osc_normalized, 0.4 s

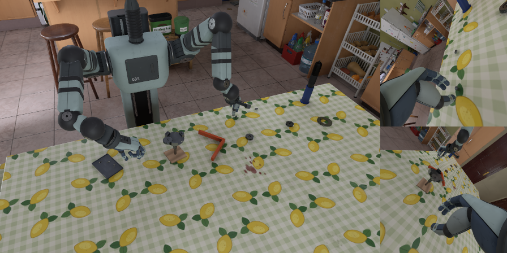R 549 -140 155, -1 0 -100, 3 100 0, 30, tips 12 18 105, 20 61 106, 5 61 105, -8 34 56. L 327 391 44, 0 -1 -100, 74 -68 0, 22, tips 13 -22 105, 20 -57 105, 5 -56 105, -8 -34 55. Base. Camera 1210 -169 882, -69 26 -68, 34 94 1

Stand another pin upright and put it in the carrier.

[0.000, 0.000, 0.000, 0.000, 0.000, 0.000, 0.26, 0.000, 0.000, 0.000, 0.000, 0.000, 0.000, 0.000, 0.000, 0.000, 0.000, 0.000, 0.000, 0.012, 0.026, -0.055, 0.000, 0.000, 0.000, 0.46, 0.000, 0.000, 0.000, 0.000, 0.000, 0.000, 0.000, 0.000, 0.000, 0.000, 0.000, 0.000, 0.000, 0.000, 0.000]
